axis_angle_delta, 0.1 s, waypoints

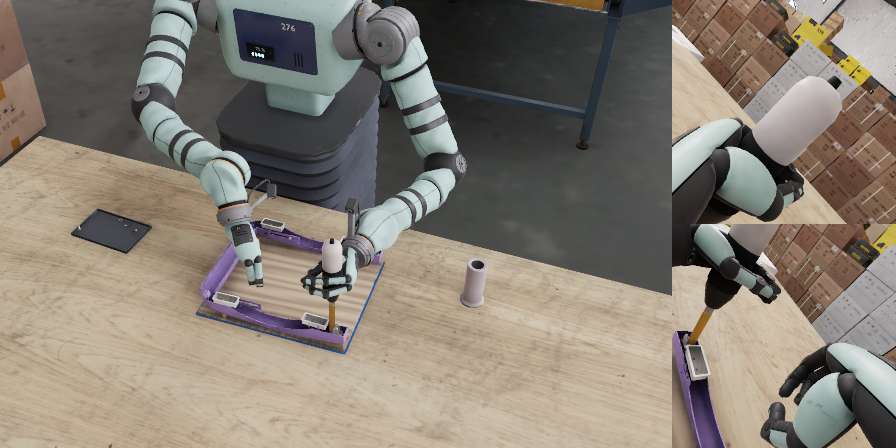R 575 178 131, 4 18 -98, 82 55 13, 2, tips 15 29 91, 15 51 92, 5 36 62. L 592 285 181, 71 -70 1, -70 -71 4, 0, tips 13 -32 102, 17 -37 103, 3 -36 101. Base. Camera 1477 688 1132, -71 -28 -64, -37 93 1

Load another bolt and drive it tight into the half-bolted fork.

right position: -0.9 -2.1 -0.2; rotation: -0.07 -0.02 1.00 7.9; gripper: 0.2; thumb: 0.0 0.0 0.0; index: 0.0 0.0 0.0; middle: 0.0 0.0 -0.2
left position: 0.0 0.0 -0.4; rotation: -0.13 -0.99 0.10 0.5; thumb: 0.7 -1.7 -0.8; index: -0.2 2.1 -1.3; middle: 0.0 0.0 0.0
base: 0.1 0.0 0.0
